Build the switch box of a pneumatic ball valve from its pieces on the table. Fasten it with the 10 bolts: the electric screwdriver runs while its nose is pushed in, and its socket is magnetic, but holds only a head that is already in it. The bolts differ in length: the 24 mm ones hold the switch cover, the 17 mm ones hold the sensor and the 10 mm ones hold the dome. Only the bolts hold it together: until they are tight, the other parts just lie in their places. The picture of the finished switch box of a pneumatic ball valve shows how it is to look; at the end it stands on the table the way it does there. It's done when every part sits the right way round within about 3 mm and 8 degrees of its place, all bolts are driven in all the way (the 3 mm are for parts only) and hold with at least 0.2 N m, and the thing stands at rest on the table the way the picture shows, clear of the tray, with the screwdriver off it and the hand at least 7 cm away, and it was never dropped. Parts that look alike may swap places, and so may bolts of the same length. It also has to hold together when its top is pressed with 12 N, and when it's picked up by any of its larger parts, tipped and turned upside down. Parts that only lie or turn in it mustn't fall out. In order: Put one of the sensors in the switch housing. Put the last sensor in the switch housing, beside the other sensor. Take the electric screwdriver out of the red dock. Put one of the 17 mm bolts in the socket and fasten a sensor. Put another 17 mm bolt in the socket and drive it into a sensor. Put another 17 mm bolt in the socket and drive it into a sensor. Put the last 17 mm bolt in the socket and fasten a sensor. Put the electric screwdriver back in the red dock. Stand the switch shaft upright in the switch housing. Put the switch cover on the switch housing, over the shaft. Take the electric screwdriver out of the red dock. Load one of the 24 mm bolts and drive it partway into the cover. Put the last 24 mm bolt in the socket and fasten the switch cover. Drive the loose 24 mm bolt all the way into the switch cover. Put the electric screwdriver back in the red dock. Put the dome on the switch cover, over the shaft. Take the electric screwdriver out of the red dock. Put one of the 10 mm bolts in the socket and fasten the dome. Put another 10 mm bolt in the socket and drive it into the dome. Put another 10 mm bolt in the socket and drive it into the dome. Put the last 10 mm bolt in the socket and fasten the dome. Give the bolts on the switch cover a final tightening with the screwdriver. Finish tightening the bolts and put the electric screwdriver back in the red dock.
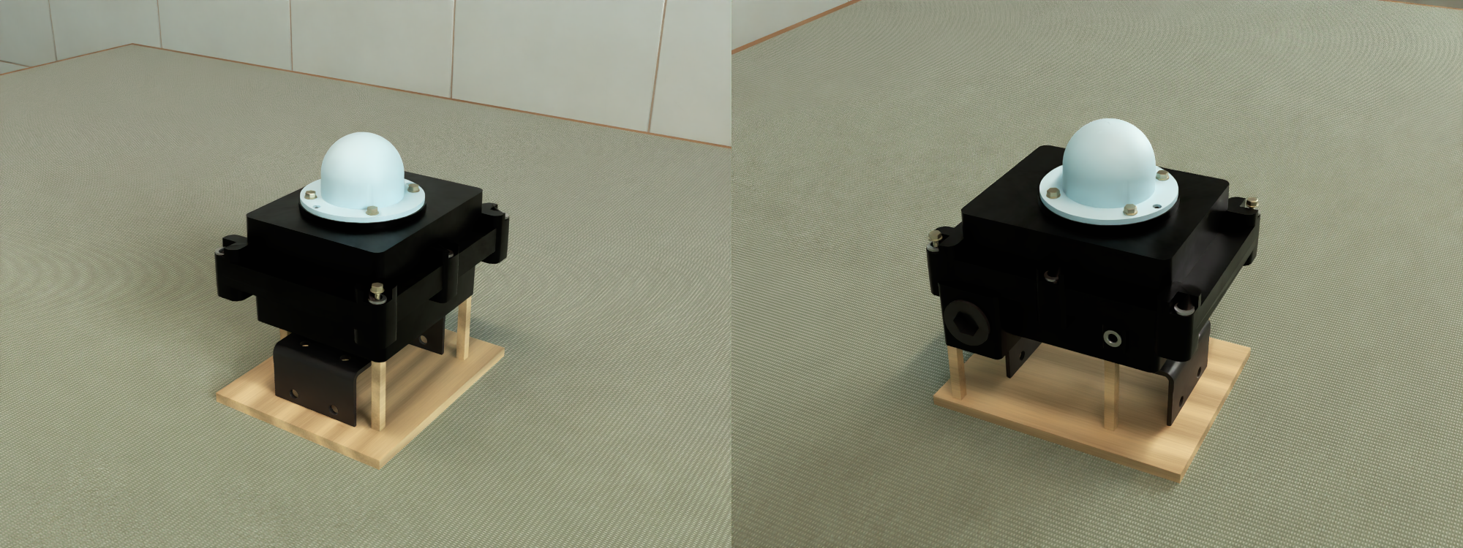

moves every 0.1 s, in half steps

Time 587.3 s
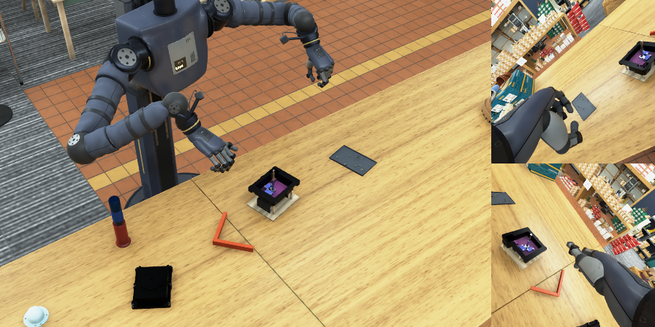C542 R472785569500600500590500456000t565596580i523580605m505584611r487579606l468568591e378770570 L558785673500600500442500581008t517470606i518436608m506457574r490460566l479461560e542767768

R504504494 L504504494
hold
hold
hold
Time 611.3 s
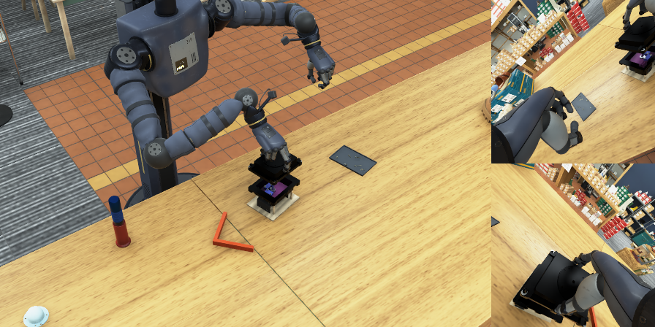C542 R518802593501600500574499433084t515498625i524597626m506597625r490543556l478542551e430783580 L559786673500600500442500582008t517470606i518436608m506457574r490460566l479461560e542767768

R496530515502494499500
R498532501
R499530498500500500500
R500520500
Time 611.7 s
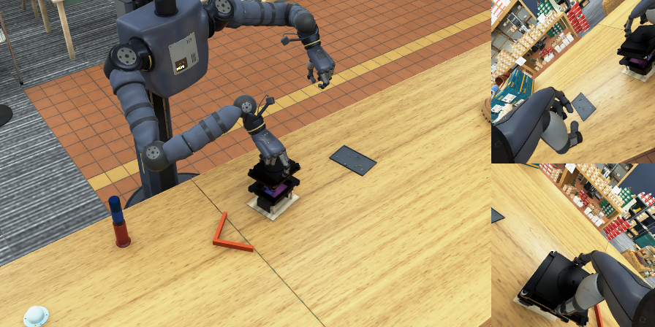C542 R518809594501600501575499434084t515498625i524597626m506597625r490543556l478542551e427787581 L559786672500600500442500582008t517470606i518436608m506457574r490460566l479461560e542767768

hold
hold
Rm500478498
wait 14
Ri498474501
hold
hold
hold
hold
hold
hold
hold
hold
hold
hold
hold
hold
R500498500
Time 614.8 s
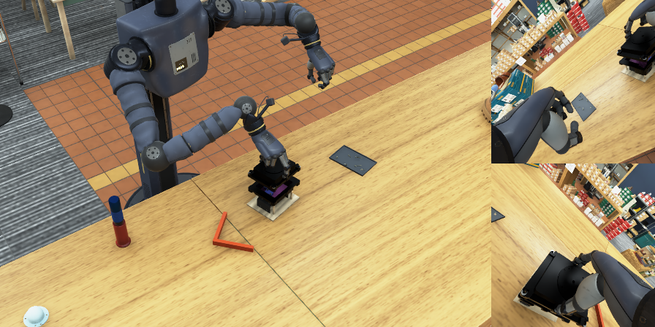C542 R518810594502600501575499434084t515498625i524597626m506597625r490543556l478542551e427788582 L559786673500600500442500582008t517470606i518436608m506457574r490460566l479461560e542767768

R501502497
R501508497
R501508497
R500504500
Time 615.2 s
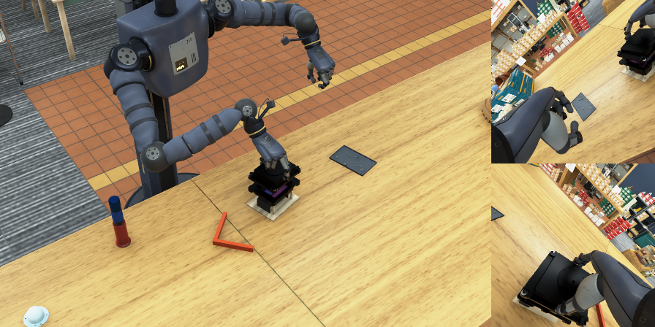C542 R519812593501600501575499434084t515498625i524597626m506597625r490543556l478542551e427788582 L559786673500600500442500582008t517470606i518436608m506457574r490460566l479461560e542767768

R500502500
R501502502
hold
hold
